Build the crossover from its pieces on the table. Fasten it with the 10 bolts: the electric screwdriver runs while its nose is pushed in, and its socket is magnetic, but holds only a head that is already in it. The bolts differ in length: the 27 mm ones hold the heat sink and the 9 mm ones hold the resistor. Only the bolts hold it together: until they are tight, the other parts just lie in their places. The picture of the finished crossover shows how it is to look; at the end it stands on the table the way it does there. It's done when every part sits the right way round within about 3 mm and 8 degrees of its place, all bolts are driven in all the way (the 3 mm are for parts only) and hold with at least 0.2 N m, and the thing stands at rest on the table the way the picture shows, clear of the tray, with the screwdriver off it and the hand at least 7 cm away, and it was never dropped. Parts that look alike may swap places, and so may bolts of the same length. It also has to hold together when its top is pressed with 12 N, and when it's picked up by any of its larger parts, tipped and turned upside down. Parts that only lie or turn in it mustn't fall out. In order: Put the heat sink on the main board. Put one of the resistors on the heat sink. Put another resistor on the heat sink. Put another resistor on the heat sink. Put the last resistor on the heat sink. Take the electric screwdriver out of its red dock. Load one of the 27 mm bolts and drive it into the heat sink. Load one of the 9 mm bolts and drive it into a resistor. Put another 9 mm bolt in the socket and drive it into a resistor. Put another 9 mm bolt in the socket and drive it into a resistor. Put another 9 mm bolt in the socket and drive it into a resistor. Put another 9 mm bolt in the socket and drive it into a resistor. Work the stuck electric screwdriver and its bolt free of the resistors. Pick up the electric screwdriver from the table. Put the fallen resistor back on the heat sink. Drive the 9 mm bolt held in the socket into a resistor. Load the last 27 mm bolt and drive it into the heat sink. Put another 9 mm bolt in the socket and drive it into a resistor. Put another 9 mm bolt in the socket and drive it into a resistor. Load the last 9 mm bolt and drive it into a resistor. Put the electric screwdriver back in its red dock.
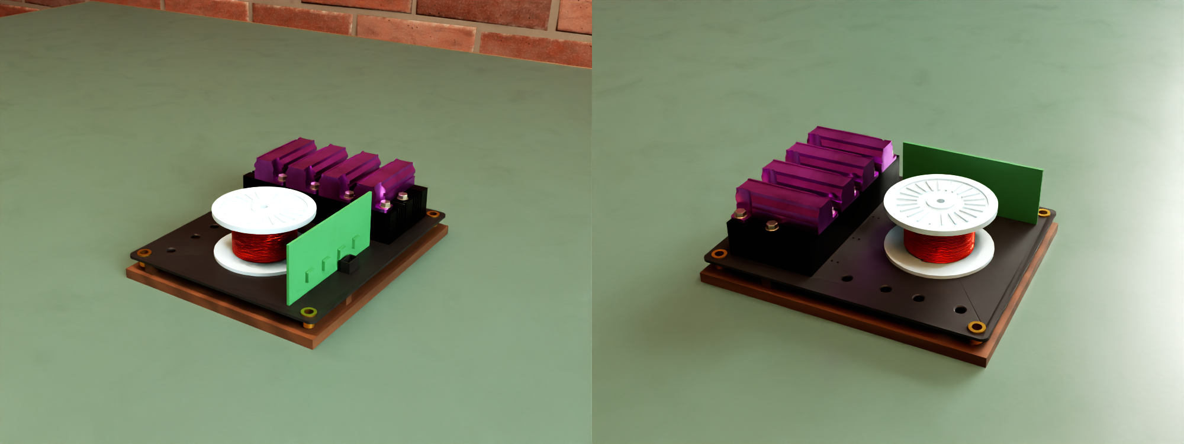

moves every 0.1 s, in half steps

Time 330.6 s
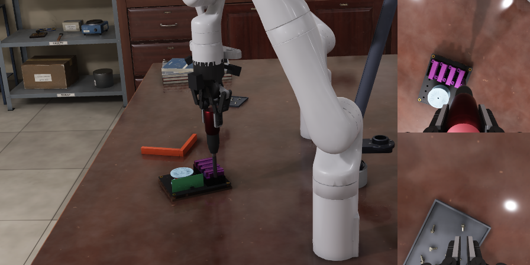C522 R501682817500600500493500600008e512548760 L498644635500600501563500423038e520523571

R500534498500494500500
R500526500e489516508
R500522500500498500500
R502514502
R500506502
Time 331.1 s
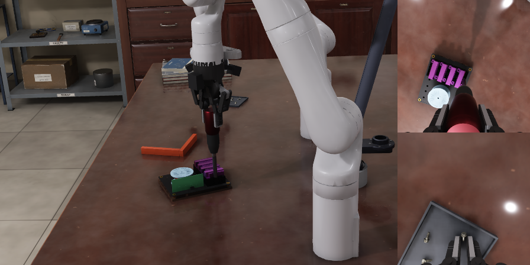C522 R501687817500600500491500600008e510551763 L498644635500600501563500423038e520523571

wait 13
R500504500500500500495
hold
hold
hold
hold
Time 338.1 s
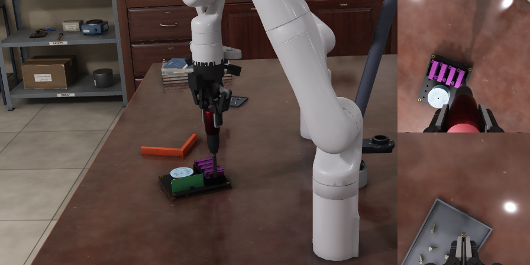C522 R501682817500600500491500600001e512548761 L498644635500600501563500423038e520523571

R498500488498496498500
R496498472496492499500
R492496451492486499500
R491496430488480498500
R488496411483472496500e498488472
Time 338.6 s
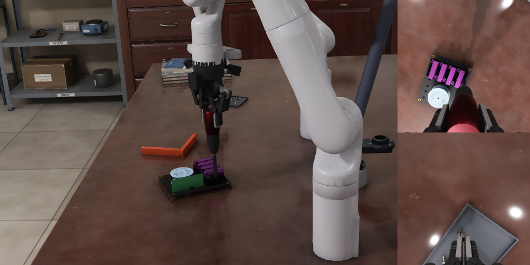C522 R500681805502600493479507597001e512546758 L498644635500600501563500423038e520523571

R485494399481470497500
R483494391480468499500
R487496389480468499500
R486494393480468501500
R482492394478470501500e499492478
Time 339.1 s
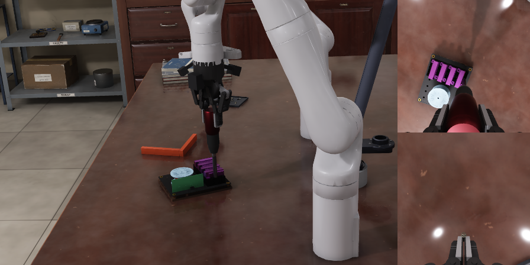C522 R496679777507597477452523585001e513542751 L498644635500600501563500423038e520523571

R484494393478470501500
R483496391478470503500
R486496393479470505500
R486494393477470506500
R488492393477470508500e496500488
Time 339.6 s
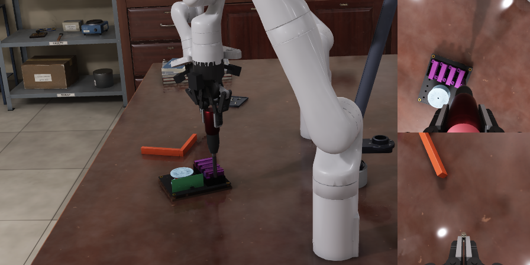C522 R492678749512591461430535563001e513541746 L498644635500600501563500423038e520523571

R488492395477472508500
R490494394477472510500
R488494393475472510500
R484494393475474510500
R482492396476474512500e483512493
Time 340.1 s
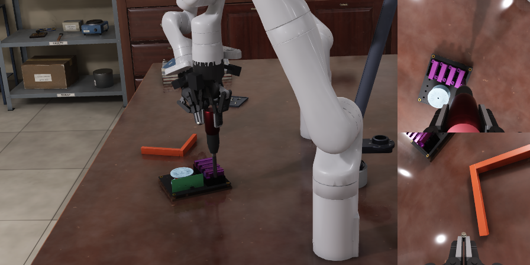C522 R489676724516584448416539537001e511542744 L498644635500600501563500423038e520523571

R482494396476476514500
R486494393476476514500
R486492393476476514500
R486490393474476516500
R484494393474478516500e473524496
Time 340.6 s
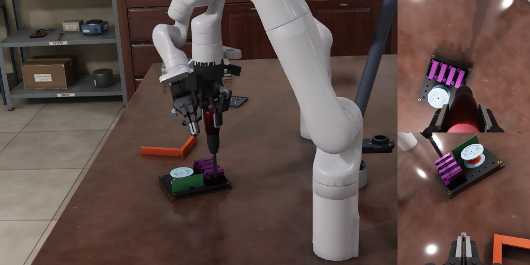C522 R485674693520572434405532506001e506546743 L498644635500600501563500423038e520523571

R481494392474478518500
R481494392474480518500
R484490393474480518500
R484492395474482518500e467536493
R484494397475482520500
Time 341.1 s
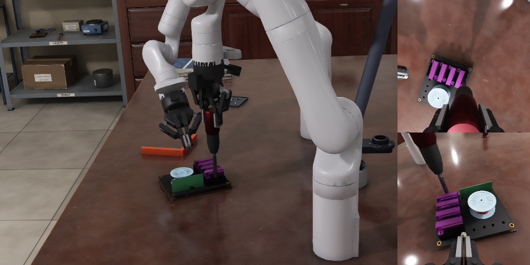C522 R480672665523559423403515482001e497554740 L498644635500600501563500423038e520523571

R489498403476484518500
R492500410478488515500
R497510428484492513500
R498516446489496510500
R501520464e481526485
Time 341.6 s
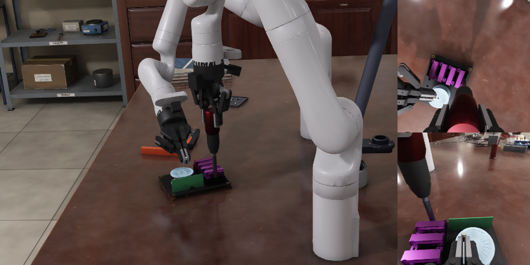C522 R479674645524550417404500472001e489565738 L498644635500600501563500423038e520523571

R501520480
R501518494500500500500
R502510498
R500504498
hold
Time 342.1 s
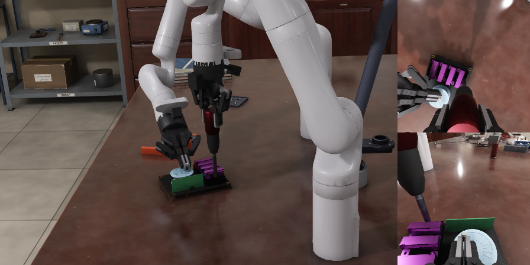C522 R480676644524550417404500472001e487568737 L498644635500600501563500423038e520523571

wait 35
L499514496
L499510496
L501500496
L504490497
L504474497
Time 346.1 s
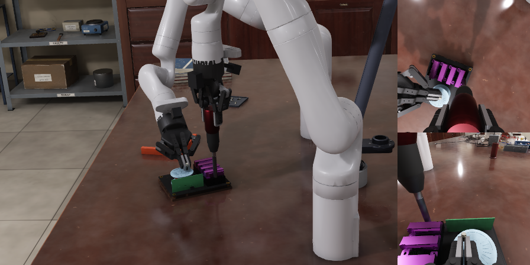C522 R480676644524550417404500472001e487568737 L498642635500600502564501423038e521523570

L502458500
R500498502 L500442512500500500500
R499492504 L500444524504500501500
R498484516 L500448542509500507500
R500480528502498498500 L501456557511500508500
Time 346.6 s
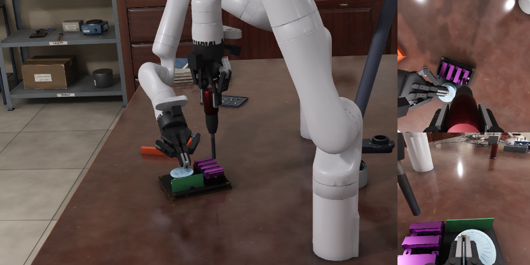C522 R479675645524550417404500472001e488566737 L498630639498600505564505423038e527521568

R505484548503492495500 L501466575514500510500
R510490565505488493500 L499478585518500513500
R517500584506484489500 L502494593521500515500
R524506591506482487500 L504504594520500513500e494508529
R525514597508478487500 L502516583516500512500
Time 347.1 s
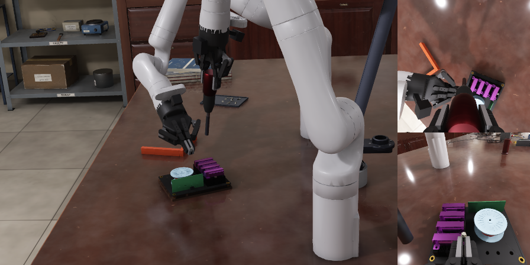C522 R482672660534552421407507464001e490564741 L499626659488598518562521425038e527522574

R523516600508478487500e487522506 L500524567514500510500
R520516590508480487500 L497528545509500507500
R518514578508482487500 L496528525507502503500
R515510556507486491500 L494520511
R510506537505490493500 L496514503
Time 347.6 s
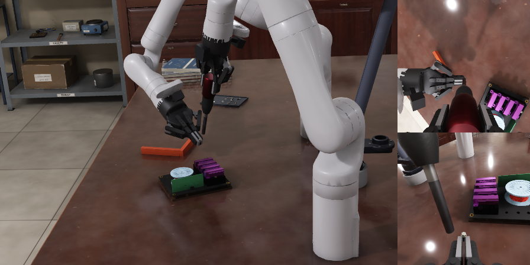C522 R488676684552552432416519450001e488568744 L498633672483595526560531426038e524524581

R505502519
L500502500
hold
hold
hold
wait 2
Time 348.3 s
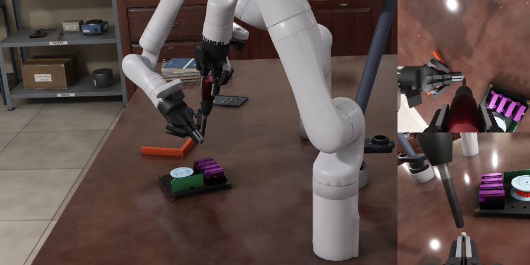C522 R488676687555552434417521448001e488569744 L498634672483595526560531426038e524524581

hold
hold
hold
L500498500500500502500
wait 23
R502496498
R503490493
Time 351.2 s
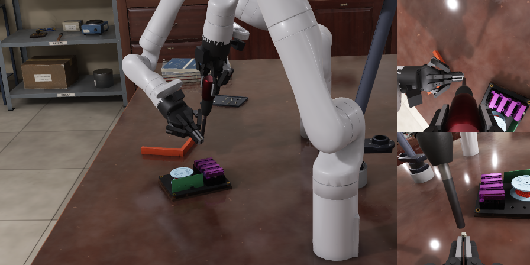C522 R488676686555552434417522448001e488569744 L498634672482595526560531426038e524524581

R501488492
R499490494
R500492498
R502494498
R504494499
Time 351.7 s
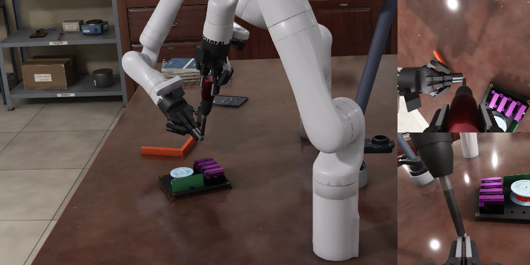C522 R489674685555552434417521448001e489567743 L498634672482595526560532426038e524524581

R504494501
R504494501
R504496501
R502498500495496505500 L500502500498512502500
R500496498490494514500 L498500500495526507500
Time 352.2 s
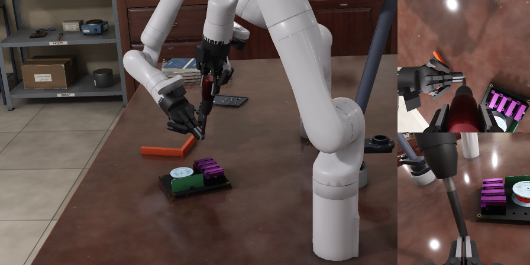C522 R489673686554552434417521448001e489566744 L498633672482595526559532426038e524524581

R500496498486492516500 L500502500493536509500
R497496496487492518500 L500502500494538511500
R497496496486494514500 L500502500494538511500
R497496496490496512500 L500502500492538511500e480508499
R500498498493498507500 L500502500491538509500
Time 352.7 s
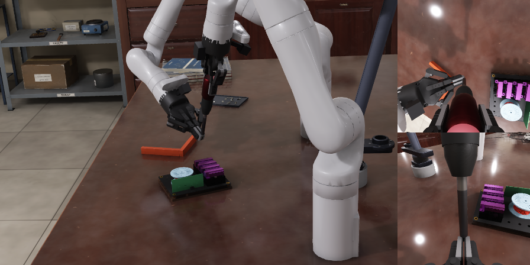C522 R489673685551552432419503442001e491566748 L498633672483595526530530410038e521525580

L500502500493538509500
L498502500493538509500
L498502500494538511500
L500502500494538511500
L498502500493538509500
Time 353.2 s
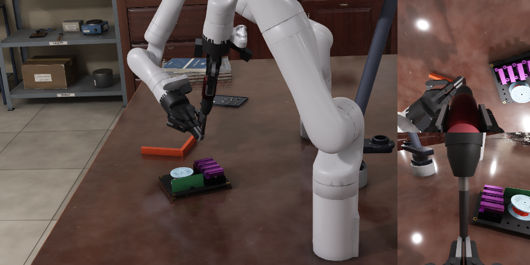C522 R489673685550553431419500441001e491566749 L498633672483595526491525404038e517527579

L498502502491538509500
L498502502491538509500
L500502500494538511500
L500504498494538511500
L500502500495526507500
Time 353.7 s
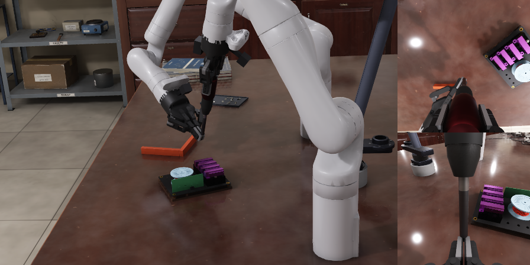C522 R489673685550553431419500441001e491566749 L498633672483595525456516412038e514528579

hold
hold
hold
hold
hold
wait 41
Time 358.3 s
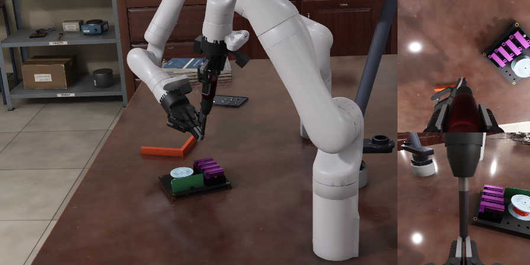C522 R489673685550552431419500441001e491566749 L498633672484595525452514413038e513528579

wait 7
R500500500500500500514
R500500500500500500507
L500502500
hold
hold
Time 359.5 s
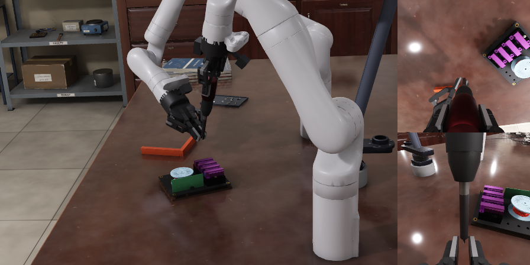C522 R489673685550552431419500441013e491565749 L498634672484596525452514413038e513529579

hold
R498498502 L502494498
R497496505 L501490496
R494492513502502498500 L503484491500498500500
R494490525507506495500 L504482485500494498500
